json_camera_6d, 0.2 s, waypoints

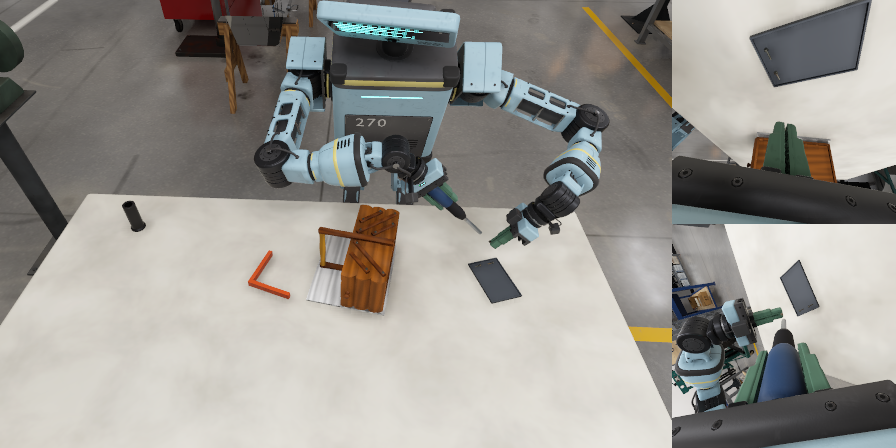R 290 -61 1167, 71 52 48, -71 47 53, 34. L 451 53 1255, -56 56 61, -22 61 -76, 2. Base. Camera 1823, 0 -70 -71
{"right": {"position": [0.290, -0.061, 1.167], "rotation": [-0.049, 0.717, -0.695, -0.706, 0.467, 0.532], "gripper": 0.034}, "left": {"position": [0.451, 0.053, 1.255], "rotation": [0.798, 0.559, 0.225, -0.217, 0.615, -0.758], "gripper": 0.002}, "base": [0.000, 0.000, 0.000]}

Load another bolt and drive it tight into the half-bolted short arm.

{"right": {"position": [0.295, -0.057, 1.171], "rotation": [-0.047, 0.717, -0.696, -0.702, 0.472, 0.533], "gripper": 0.001}, "left": {"position": [0.446, 0.037, 1.253], "rotation": [0.801, 0.457, 0.387, -0.060, 0.704, -0.708], "gripper": 0.000}, "base": [0.000, 0.000, 0.000]}
